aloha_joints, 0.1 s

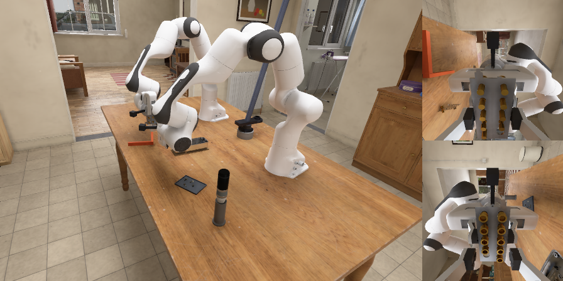R joints 2 27 14 125 100 77 -64, 547 -25 200, -1 100 0, 1 0 -100, 44. L joints 0 28 18 124 101 75 -65, 551 14 200, 1 -100 0, -1 0 100, 45. Camera 879 1028 630, -47 -76 -45, -87 50 6
[0.003, 0.495, 0.315, 2.171, 1.760, 1.310, -1.127, 0.56, 0.043, 0.475, 0.248, 2.190, 1.749, 1.352, -1.123, 0.55]

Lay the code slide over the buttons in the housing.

[0.003, 0.494, 0.315, 2.172, 1.760, 1.311, -1.127, 0.44, 0.053, 0.482, 0.255, 2.179, 1.760, 1.340, -1.126, 0.55]
